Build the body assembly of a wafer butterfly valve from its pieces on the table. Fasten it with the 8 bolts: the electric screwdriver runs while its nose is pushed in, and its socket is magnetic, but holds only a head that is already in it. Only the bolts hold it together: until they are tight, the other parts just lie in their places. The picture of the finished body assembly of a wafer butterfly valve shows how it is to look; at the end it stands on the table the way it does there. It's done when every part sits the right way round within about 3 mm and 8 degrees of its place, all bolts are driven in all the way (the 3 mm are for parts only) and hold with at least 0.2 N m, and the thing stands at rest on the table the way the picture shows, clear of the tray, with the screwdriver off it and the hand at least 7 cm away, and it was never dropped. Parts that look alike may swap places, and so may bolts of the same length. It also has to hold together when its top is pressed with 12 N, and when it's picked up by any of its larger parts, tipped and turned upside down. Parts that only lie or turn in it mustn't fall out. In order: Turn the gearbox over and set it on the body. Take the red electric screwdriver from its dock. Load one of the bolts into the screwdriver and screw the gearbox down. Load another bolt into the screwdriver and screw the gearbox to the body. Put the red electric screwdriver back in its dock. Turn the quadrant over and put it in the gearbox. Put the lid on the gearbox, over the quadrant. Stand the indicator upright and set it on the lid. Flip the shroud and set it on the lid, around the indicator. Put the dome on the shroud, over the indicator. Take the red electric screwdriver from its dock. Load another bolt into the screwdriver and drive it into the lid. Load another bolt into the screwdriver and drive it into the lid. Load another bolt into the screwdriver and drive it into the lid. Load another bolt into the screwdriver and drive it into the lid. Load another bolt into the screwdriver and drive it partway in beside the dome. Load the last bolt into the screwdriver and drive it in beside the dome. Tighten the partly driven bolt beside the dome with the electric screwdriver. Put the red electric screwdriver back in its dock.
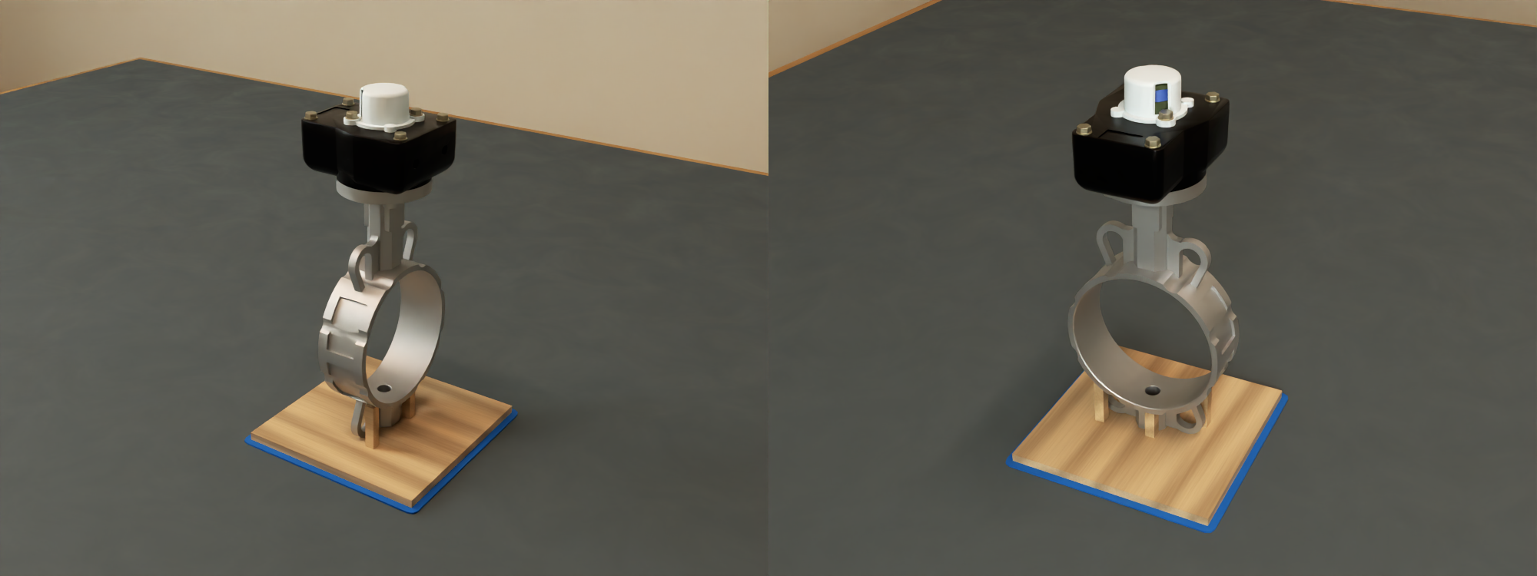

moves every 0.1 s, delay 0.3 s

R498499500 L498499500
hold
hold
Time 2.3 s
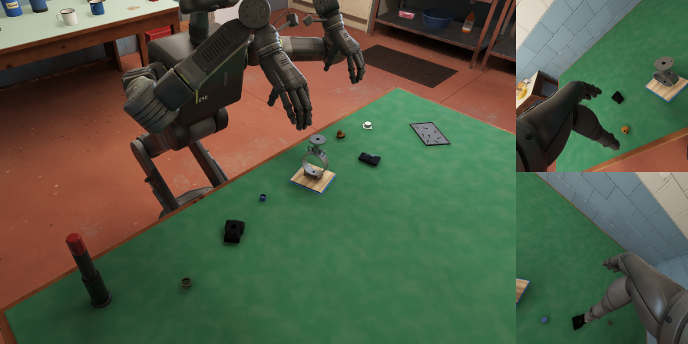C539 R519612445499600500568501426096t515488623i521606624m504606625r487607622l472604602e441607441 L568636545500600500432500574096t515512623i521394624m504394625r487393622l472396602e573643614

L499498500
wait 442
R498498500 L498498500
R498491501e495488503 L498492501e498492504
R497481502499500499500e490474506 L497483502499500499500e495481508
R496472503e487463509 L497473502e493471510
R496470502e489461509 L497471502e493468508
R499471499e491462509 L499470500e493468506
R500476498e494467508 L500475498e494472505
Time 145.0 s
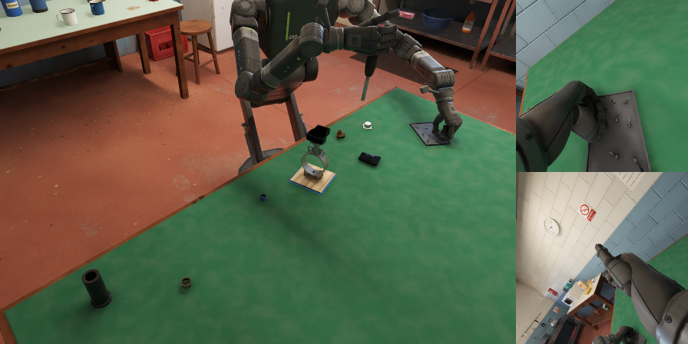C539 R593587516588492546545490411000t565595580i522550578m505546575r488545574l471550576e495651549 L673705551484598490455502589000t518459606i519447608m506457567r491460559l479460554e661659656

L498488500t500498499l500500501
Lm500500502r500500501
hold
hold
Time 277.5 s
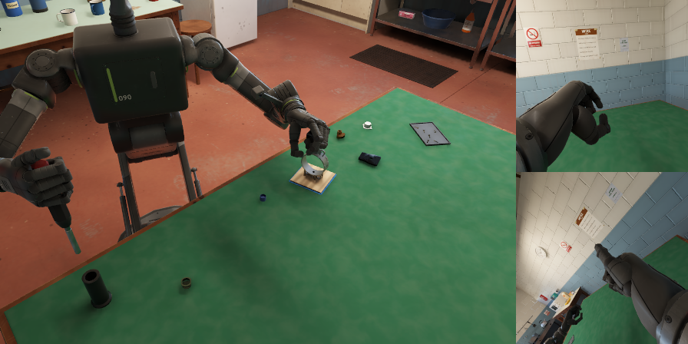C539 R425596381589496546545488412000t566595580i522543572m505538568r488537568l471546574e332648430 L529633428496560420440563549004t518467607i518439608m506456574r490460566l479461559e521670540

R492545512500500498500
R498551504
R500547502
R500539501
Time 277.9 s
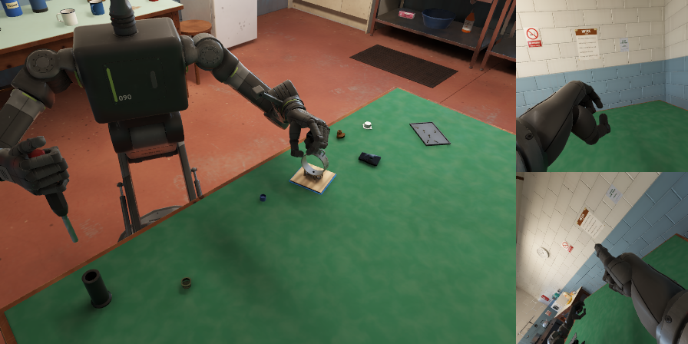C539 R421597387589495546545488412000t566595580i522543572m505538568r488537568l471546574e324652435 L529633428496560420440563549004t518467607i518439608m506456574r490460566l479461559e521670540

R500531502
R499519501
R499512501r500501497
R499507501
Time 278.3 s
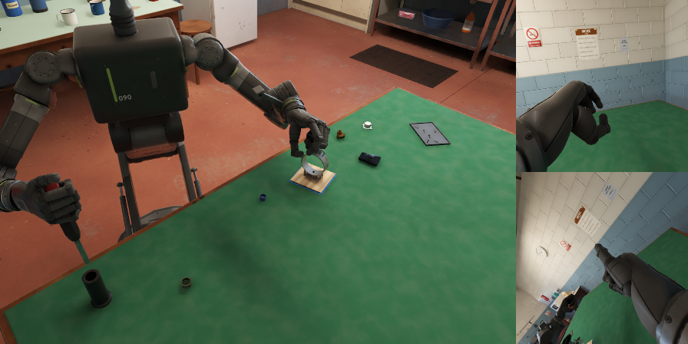C539 R420617389589493546545487411000t566595580i522543572m505538568r488537568l471546574e325664443 L529633428496560420440563549004t518467607i518439608m506456574r490460566l479461559e521670540

R499504501
hold
hold
hold
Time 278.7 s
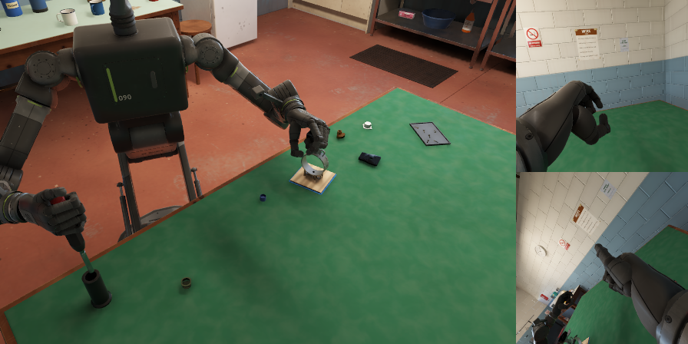C539 R420625389589493546545487411000t566595580i522543572m505538568r488537568l471546574e326668446 L529633428496560420440563549004t518467607i518439608m506456574r490460566l479461559e521670540

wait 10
R499500501
R498506500
R496513499
R496521499e500507508
R497526500
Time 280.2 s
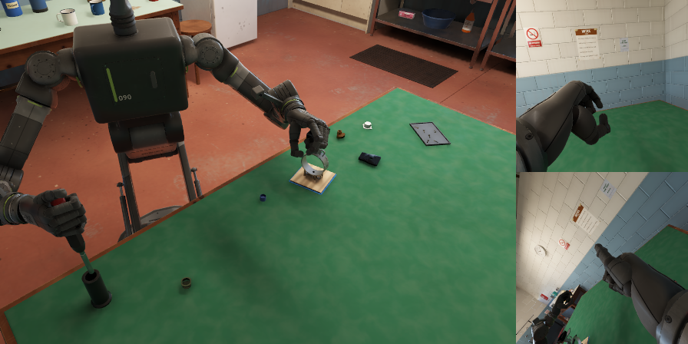C539 R420626389589493546545487411000t566595580i522543572m505538568r488537568l471546574e326668446 L529633428496560420440563549004t518467607i518439608m506456574r490460566l479461559e521670540

R499529501
R499528501
R499526500
R499522500
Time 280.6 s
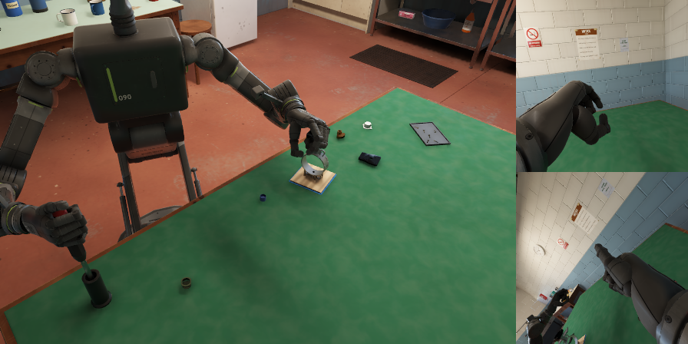C539 R418633388589493546545487411000t566595580i522543572m505538568r488537568l471546574e326671449 L529633428496560420440563549004t518467607i518439608m506456574r490460566l479461559e521670540

R499517501
R500513502
hold
hold
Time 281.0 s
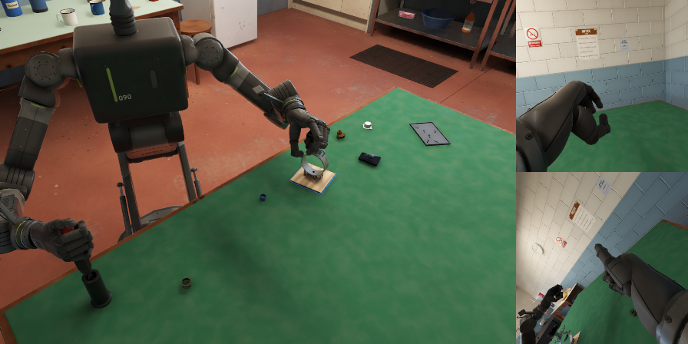C539 R418645388589493546545487411000t566595580i522543572m505538568r488537568l471546574e329675453 L529633428496560420440563549004t518467607i518439608m506456574r490460566l479461559e521670540

R499499500
hold
hold
hold
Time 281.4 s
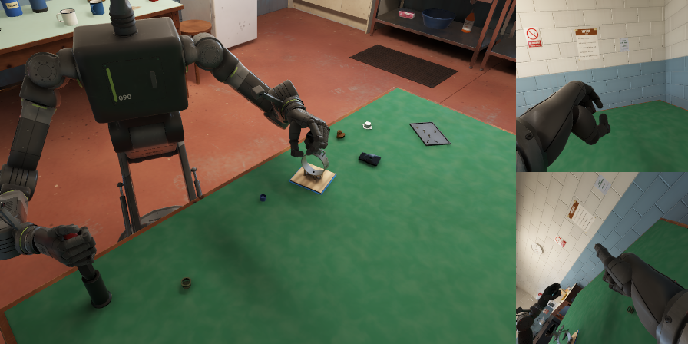C539 R418649388589493546545487411000t566595580i522543572m505538568r488537568l471546574e330677455 L529633428496560420440563549004t518467607i518439608m506456574r490460566l479461559e521670540

R499500501
R499502501499500501500
R500502501
R499502501
R499502500
R499502500
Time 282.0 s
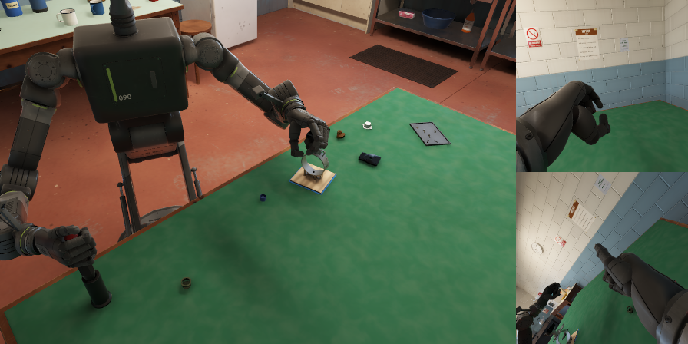C539 R418650388589493546545487412000t566595580i522543572m505538568r488537568l471547574e330677455 L529633428496560420440563549004t518467607i518439608m506456574r490460566l479461559e521670540

R499498501
R498497501
hold
hold
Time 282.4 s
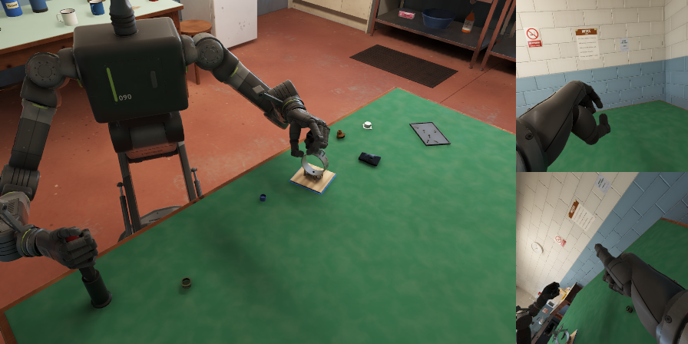C539 R419651388589493546545487412000t566595580i522543572m505538568r488537568l471547574e331677455 L529633428496560420440563549004t518467607i518439608m506456574r490460566l479461559e521670540

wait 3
R499499500500500500500i500501501m500502501r500502501l500501501
Ri500509516m500510521r500509518l500504506
R499499501500500501500i501528530m500533538r499528531l499517515
Ri503535528m500543537r499535532l498520515
